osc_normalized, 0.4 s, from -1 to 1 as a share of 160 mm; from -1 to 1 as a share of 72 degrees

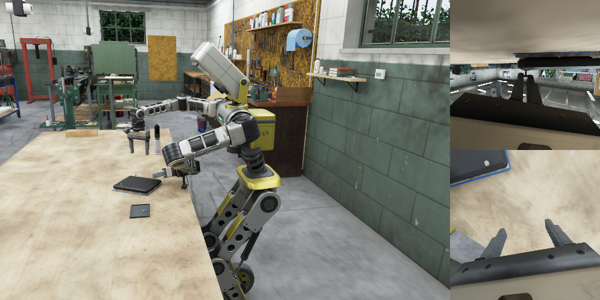R 490 -309 872, -1 -1 -100, 88 -48 0, 80. L 407 -114 807, 83 -46 -31, 53 81 23, 8. Base. Camera 400 1490 1395, -20 -94 -28, -98 20 2

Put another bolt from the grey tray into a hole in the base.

[0.000, 0.000, 0.000, 0.000, 0.000, 0.000, -0.45, -0.003, 0.000, -0.025, 0.000, 0.000, 0.000, 1.00, 0.000, 0.000, 0.000]
